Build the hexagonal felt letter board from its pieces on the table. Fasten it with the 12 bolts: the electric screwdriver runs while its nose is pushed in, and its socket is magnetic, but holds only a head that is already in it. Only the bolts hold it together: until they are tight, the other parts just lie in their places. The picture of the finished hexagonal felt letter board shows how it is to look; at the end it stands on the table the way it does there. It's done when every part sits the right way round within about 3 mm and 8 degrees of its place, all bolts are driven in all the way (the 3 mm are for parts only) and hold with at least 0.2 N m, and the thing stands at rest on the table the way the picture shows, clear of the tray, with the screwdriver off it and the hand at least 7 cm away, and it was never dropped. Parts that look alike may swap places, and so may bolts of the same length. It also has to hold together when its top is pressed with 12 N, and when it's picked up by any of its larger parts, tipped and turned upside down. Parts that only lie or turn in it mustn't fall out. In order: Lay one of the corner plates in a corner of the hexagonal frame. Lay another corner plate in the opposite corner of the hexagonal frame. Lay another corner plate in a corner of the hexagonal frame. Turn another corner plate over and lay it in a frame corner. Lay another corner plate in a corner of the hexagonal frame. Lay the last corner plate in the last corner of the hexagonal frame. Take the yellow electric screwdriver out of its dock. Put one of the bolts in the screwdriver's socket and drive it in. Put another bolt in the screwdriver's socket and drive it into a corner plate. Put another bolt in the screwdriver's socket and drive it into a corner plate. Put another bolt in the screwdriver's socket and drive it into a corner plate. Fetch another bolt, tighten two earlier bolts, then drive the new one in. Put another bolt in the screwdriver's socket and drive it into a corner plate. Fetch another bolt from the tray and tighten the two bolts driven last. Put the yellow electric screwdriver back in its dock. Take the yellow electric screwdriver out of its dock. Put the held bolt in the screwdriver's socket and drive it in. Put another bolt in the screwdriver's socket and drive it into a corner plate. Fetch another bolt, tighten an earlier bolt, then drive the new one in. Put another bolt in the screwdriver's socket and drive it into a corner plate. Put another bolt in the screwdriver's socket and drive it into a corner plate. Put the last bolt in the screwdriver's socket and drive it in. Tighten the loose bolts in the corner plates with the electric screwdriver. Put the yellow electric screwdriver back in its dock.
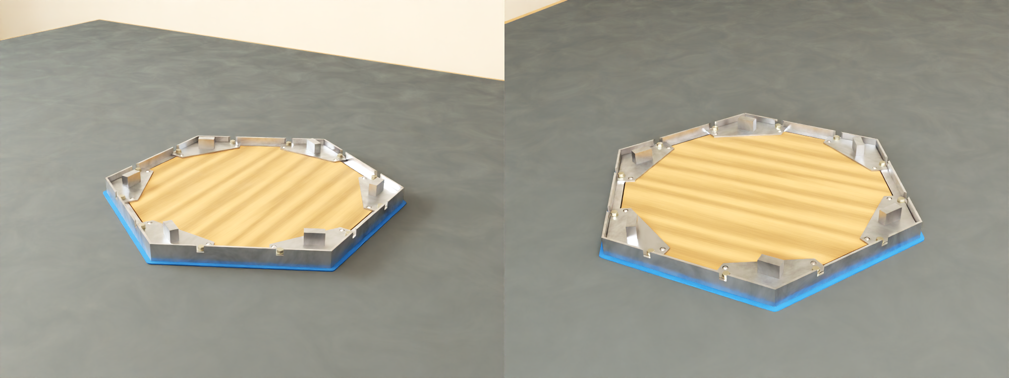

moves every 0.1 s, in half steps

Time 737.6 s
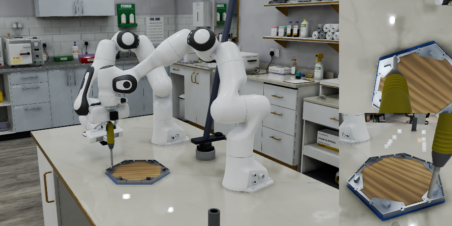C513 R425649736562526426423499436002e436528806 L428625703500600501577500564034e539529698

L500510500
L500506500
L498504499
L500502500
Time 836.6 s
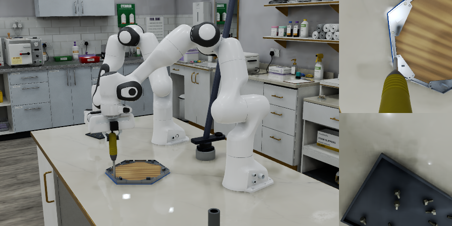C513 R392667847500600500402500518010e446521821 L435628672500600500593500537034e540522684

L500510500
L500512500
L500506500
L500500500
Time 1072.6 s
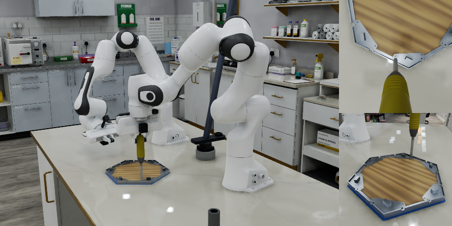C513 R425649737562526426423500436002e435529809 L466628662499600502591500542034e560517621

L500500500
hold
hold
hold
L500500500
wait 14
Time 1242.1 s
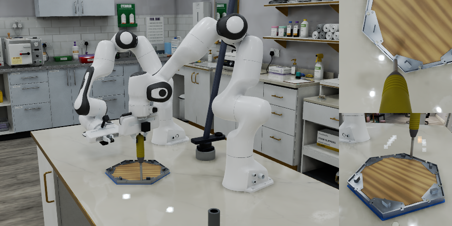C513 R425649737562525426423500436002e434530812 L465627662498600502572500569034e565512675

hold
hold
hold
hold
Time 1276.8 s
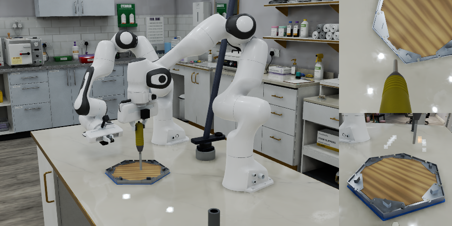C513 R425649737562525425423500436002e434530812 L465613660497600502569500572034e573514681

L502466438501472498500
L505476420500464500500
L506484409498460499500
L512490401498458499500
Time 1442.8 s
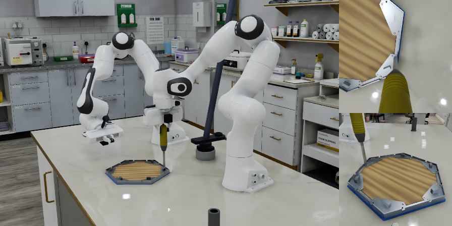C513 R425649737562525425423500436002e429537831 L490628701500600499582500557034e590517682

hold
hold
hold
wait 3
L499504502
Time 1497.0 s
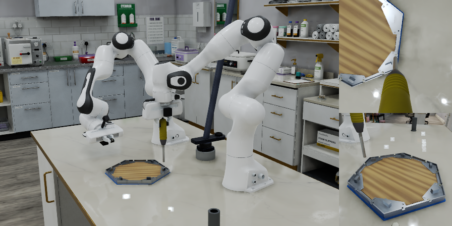C513 R425649737562525425423500436002e429537831 L490621700500600500583500555034e596518682

L500498469500516500500
L501498453500524500500e505500494
L500498446500528500500
L498498445500528500500
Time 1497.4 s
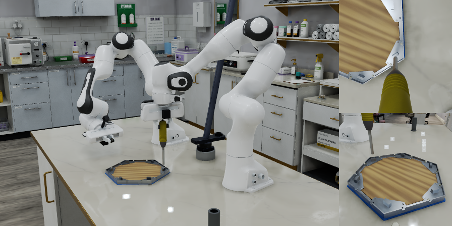C513 R425649737562525425423500436002e429537831 L490621690500600500592500539034e597518680

L498500454500522500500
L499498470498514499500
L499498484498508499500
hold
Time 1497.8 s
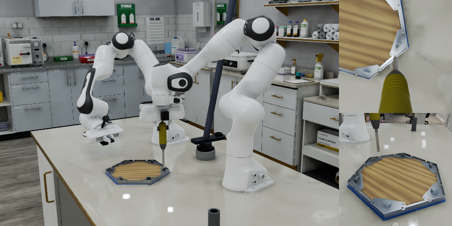C513 R425649737562525425423500436002e429537831 L489621685500600500596500529034e596517678

hold
hold
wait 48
L500500500
L499508497
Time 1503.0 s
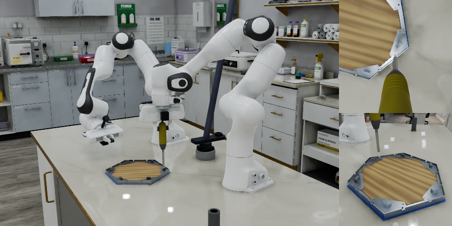C513 R425649737562525425423500436002e429537831 L489621685500600500596500529034e596517678

L500516496
L502518496
L500516500
L500514500
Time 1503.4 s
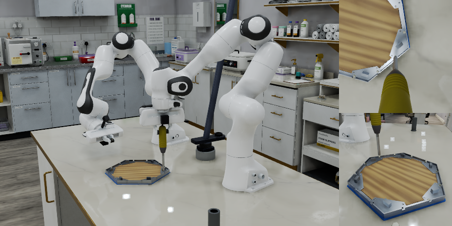C513 R425649737562525425423500436002e429537831 L489625684500600500596500529034e593516678

L500512500
L500508500
L500504500
L500502500
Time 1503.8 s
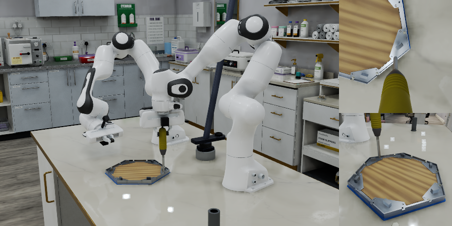C513 R425649737562525425423500436002e429537831 L489627684500600500596500529034e591515677

L500502500e499502506
hold
L500500500
L500502500
hold
L501504498
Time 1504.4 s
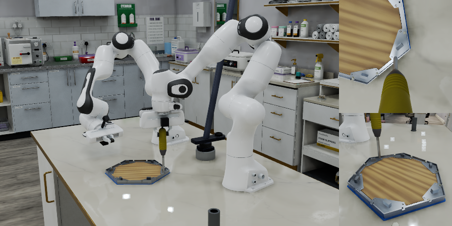C513 R425649737562525425423500436002e429537831 L489628684500600500596500529034e591516678

hold
L500504500
hold
hold
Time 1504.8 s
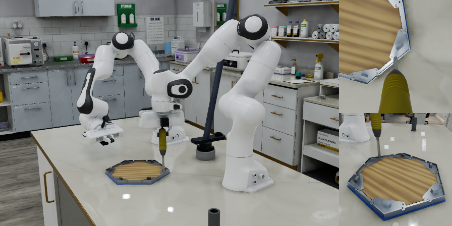C513 R425649737562525425423500436002e429537831 L489628684500600500596500529034e590515678

hold
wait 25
L503498499
L503494499
hold
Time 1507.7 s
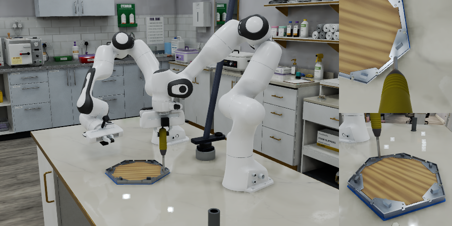C513 R425649737562525425423500436002e429537831 L490627684500600500596500529034e591516678

hold
hold
L500500500
L500502500
L500502500
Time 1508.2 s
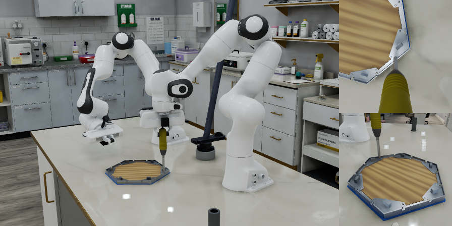C513 R425649737562525425423500436002e429537831 L490628684500600500596500529034e591516678

L500502500
L500504500
hold
L500504500
L500504500
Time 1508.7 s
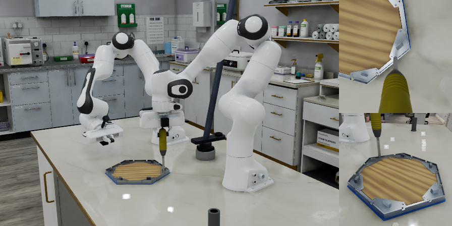C513 R425649737562525425423500436002e429537831 L489628684500600500596500529034e590515678

hold
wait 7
L500502500
L500504500
L500508500
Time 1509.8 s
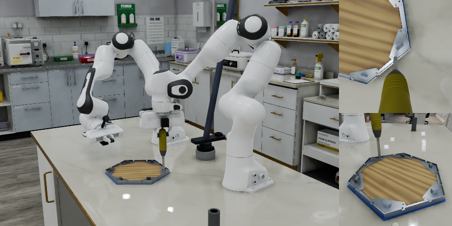C513 R425649737562525425423500436002e429537831 L489628684500600500596500529034e590515678

L500512500
L500508500
L501498498
L501494498
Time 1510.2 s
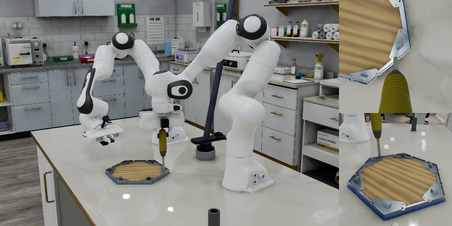C513 R425649737562525425423500436002e429537831 L489629684500600500596500530034e590515678

L500496500
hold
hold
hold
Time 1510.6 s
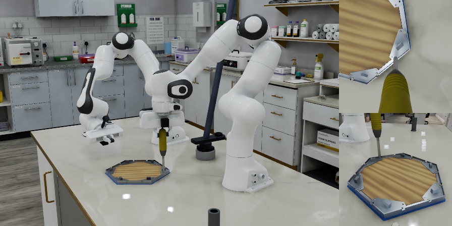C513 R425649737562525425423500436002e429537831 L489628684500600500596500529034e590515678

hold
hold
hold
hold
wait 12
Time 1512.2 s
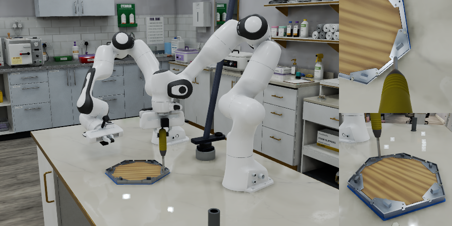C513 R425649737562525425423500436002e429537831 L489628684500600500596500529034e590515678

hold
hold
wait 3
L500502500
L500506500
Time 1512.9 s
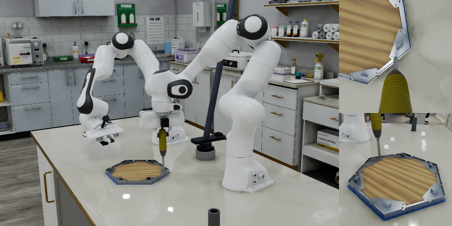C513 R425649737562525425423500436002e429537831 L489628684501600500596500529034e590515678

L502510501
L502512501
L500506500
L500500500
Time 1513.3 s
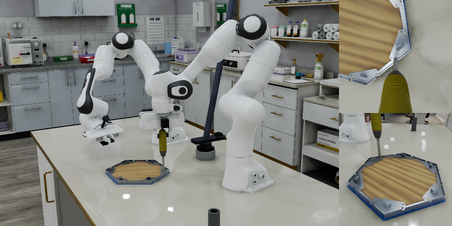C513 R425649737562525425423500436002e429537831 L489629684500600500595500531034e589515678

L501500498
L501496498
hold
hold
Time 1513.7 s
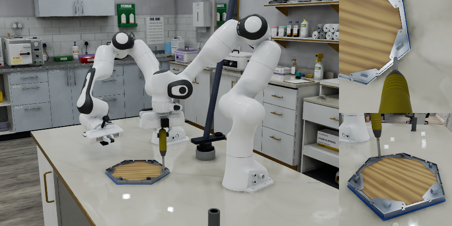C513 R425649737562525425423500436002e429537831 L489628684500600501596500529034e590515678

hold
hold
hold
hold
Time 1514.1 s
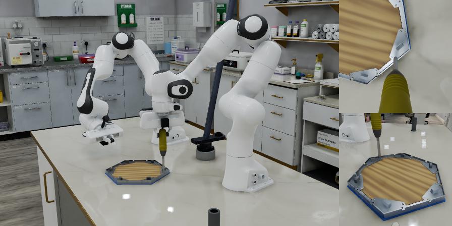C513 R425649737562525425423500436002e429537831 L489628684500600500596500529034e590515678

hold
hold
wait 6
L500496500
L500492500
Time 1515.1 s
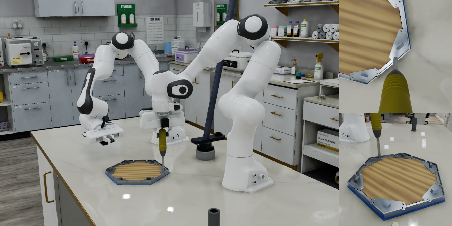C513 R425649737562525425423500436002e429537831 L489628684500600500596500529034e590515678

L499482502
L501472503
L499470502
L499474502
